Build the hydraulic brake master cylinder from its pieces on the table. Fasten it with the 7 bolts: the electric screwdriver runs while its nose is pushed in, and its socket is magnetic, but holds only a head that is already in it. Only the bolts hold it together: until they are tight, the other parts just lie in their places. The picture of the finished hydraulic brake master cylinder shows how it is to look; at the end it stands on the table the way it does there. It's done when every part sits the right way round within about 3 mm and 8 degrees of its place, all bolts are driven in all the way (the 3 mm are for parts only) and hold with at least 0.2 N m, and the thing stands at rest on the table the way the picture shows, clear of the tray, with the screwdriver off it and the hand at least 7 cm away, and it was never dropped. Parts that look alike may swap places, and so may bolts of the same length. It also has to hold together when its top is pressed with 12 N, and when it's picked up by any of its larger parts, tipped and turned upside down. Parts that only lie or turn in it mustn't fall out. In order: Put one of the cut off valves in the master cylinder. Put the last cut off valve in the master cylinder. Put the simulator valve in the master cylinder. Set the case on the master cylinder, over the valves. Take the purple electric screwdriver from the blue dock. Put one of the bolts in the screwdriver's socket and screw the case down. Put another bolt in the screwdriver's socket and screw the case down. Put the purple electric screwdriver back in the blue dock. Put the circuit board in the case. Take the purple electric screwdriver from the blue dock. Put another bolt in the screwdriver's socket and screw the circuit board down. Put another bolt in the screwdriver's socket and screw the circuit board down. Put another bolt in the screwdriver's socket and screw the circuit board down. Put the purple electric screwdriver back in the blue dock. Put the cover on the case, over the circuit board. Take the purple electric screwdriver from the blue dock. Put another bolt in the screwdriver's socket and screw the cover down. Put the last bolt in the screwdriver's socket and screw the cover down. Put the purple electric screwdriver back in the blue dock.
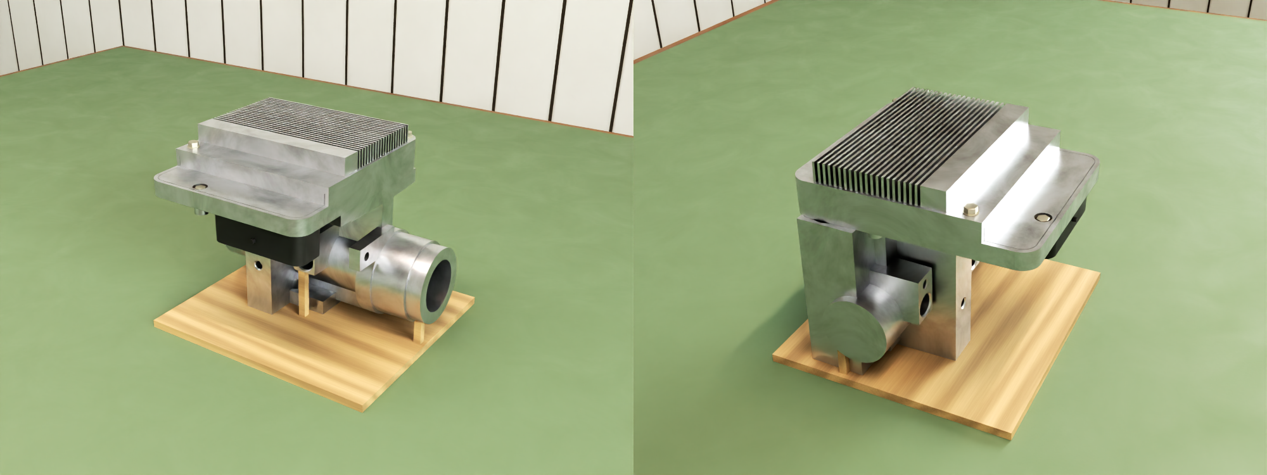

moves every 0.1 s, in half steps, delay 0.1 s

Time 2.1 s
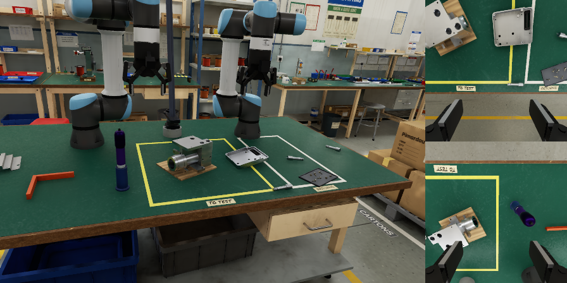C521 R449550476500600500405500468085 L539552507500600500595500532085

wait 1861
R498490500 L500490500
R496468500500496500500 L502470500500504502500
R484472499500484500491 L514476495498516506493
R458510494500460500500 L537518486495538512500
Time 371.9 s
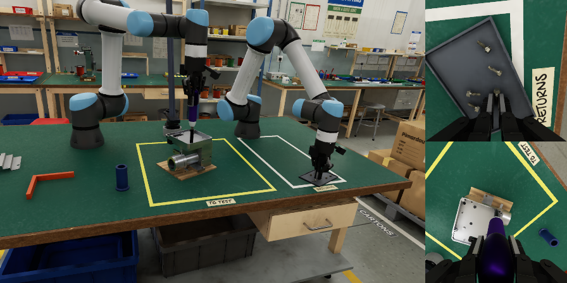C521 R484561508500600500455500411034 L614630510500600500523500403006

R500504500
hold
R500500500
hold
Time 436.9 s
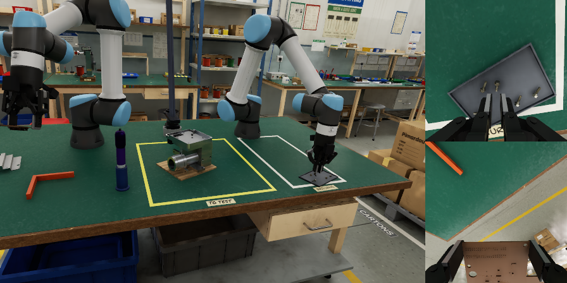C521 R377568435502592462595486471081 L615626515500600500599500513011

R589458525492478500500
R591462527492480500500
R595466531494480500500
R590474537496478500500
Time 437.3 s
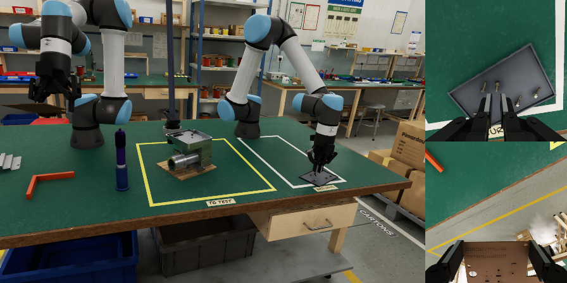C521 R396558440508590456598485488081 L615626515500600500599500513011

R588476543496478498500
R588480548496478498500
R587486554498478500500
R581492558500478500500
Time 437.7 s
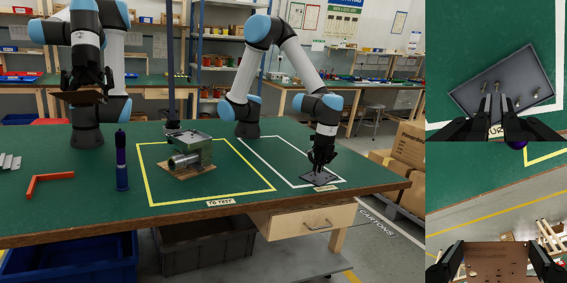C521 R416553449515588455599485504081 L615626515500600500599500513011

R581494564502478500500
R579500568504478500500
R573506566506478500500
R569512568506478502500
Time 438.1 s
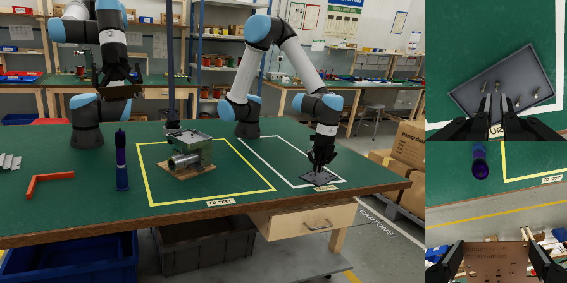C521 R434552463521589459597486520081 L615626515500600500599500513011

R566516573508478504500
R562520575508478504500
R558528579510478505500
R554534581510478506500
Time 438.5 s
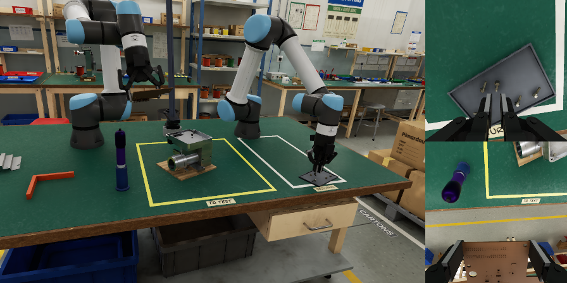C521 R449555479524591467593488535081 L615626515500600500599500513011

R548538583512480509500
R540542584512480509500
R536546584511480511500
R532552586513480513500
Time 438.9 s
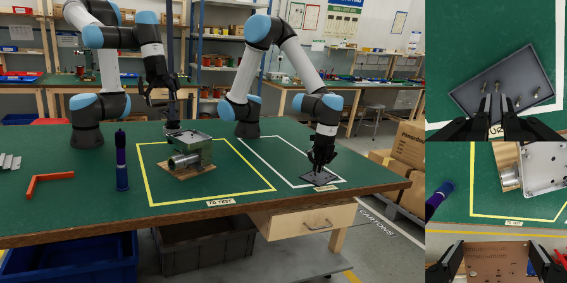C521 R459563497523595477587491549081 L615626515500600500599500513011

R526556581513482515500
R518560579513484515500
R510560577515484517500
R506562576515486517500
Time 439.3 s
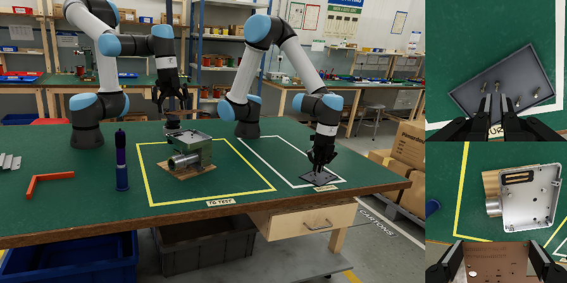C521 R465575515515598488580495559081 L615626515500600500599500513011

R503562568513488515500
R501560550509490512500
R501552528506494506500
R499538514504498502500
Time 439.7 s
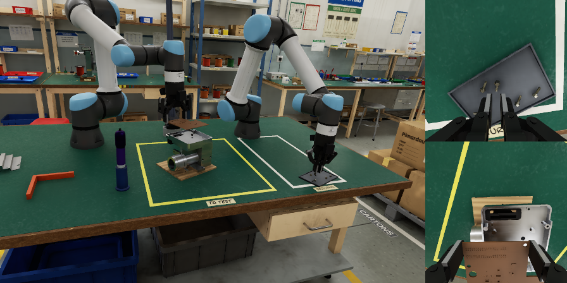C521 R466589530503600498574499567081 L615626515500600500599500513011

R500518506
R500502500
hold
hold
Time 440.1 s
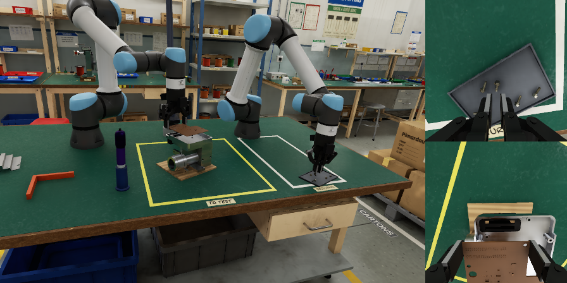C521 R466594532502600500574498567081 L615626515500600500599500513011

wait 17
R500502502
R503508512
R507516522
R507520526
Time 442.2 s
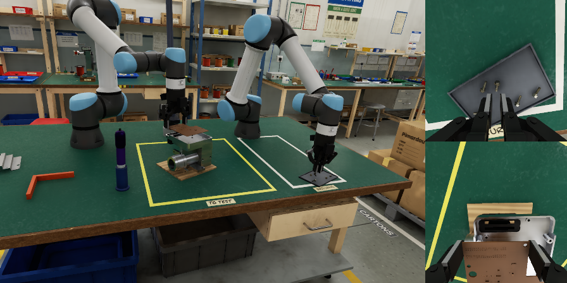C521 R466595533502600500574498567081 L615626515500600500599500513011

R505522522
R503522516500500500500
R502522506
R500514500
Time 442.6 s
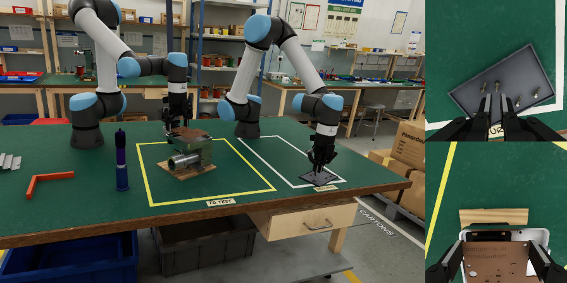C521 R467599538502600500574499567081 L615626515500600500599500513011

hold
hold
hold
hold
hold
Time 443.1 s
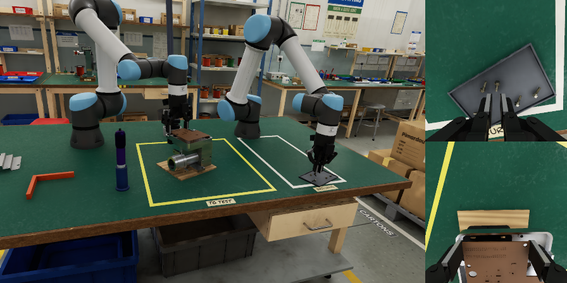C521 R467601538502600500574499567081 L615626515500600500599500513011

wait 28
R500502502502500502500
R502506502508500508500
R502508500509500510500
R500504500
hold
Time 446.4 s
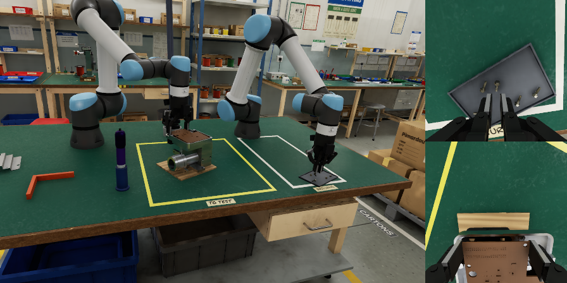C521 R467602538497600504574499567081 L615626515500600500599500513011

hold
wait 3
R500502500
R500504500
R500506498
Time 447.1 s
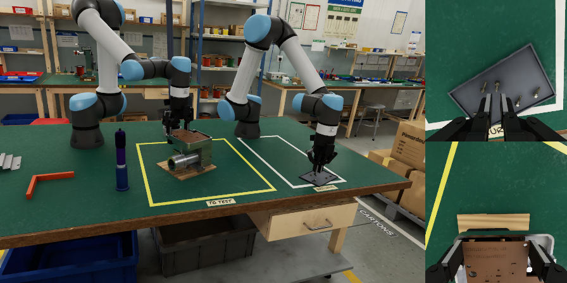C521 R467602538497600505574499567081 L615626515500600500599500513011

R500506498
hold
R500500500
hold
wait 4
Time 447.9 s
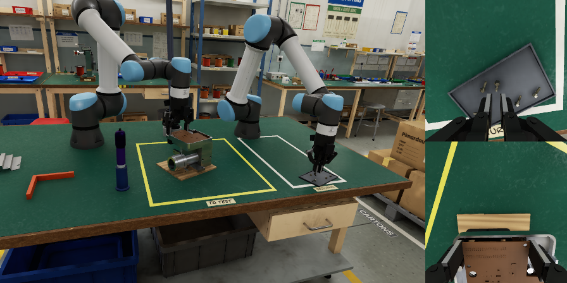C521 R467603538497600505574499567081 L615626515500600500599500513011

hold
R500500500500500500514
hold
hold
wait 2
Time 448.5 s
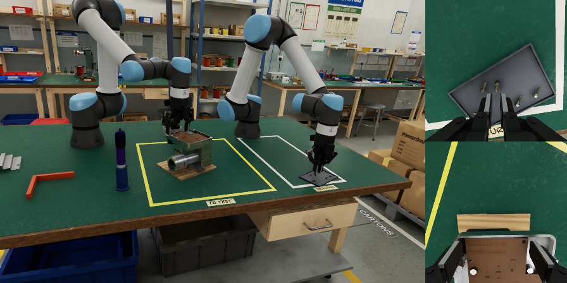C521 R467603538497600505574499567085 L615626515500600500599500513011

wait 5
R500486500
R502466500500500500474
R518464491
R541476476498498498460
R556490467498498498473
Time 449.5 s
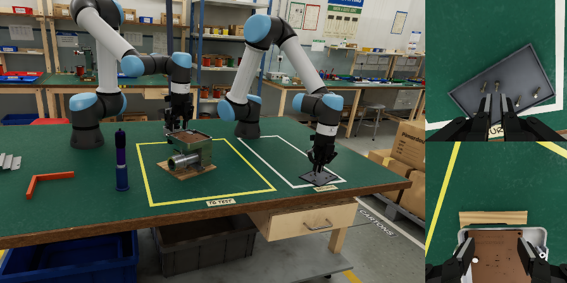C521 R469598537497600504574499567059 L615626515500600500599500513011

R562498465496498498471 L500500500
R560502467496498496500
R558502469496498496491
R545508476496500496500
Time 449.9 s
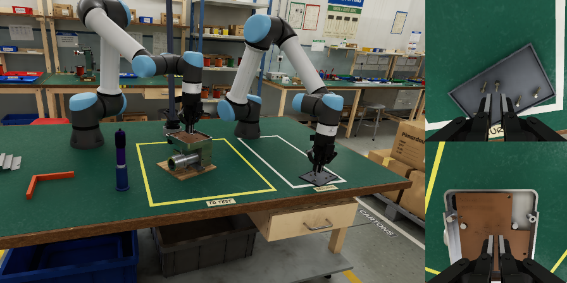C521 R481597530498600502573500568006 L615626515500600500599500513011

R527518487
R512516495
hold
hold
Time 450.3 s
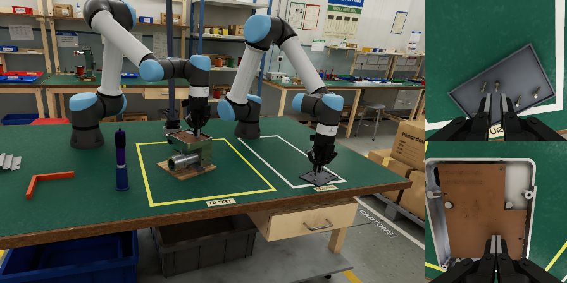C521 R488599526500600501573500568000 L615626515500600500599500513011

hold
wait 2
R500502498
R500504498
R500506500
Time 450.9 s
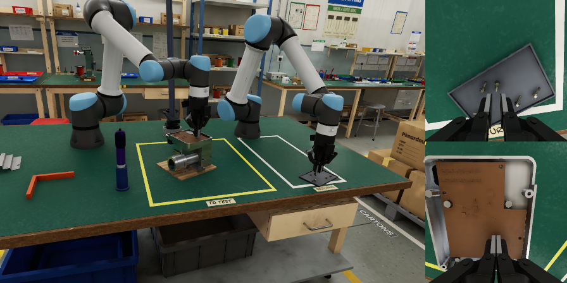C521 R488599526500600501573499568000 L615626515500600500599500513011

R502504502
R502504502
R500504502
R498504504
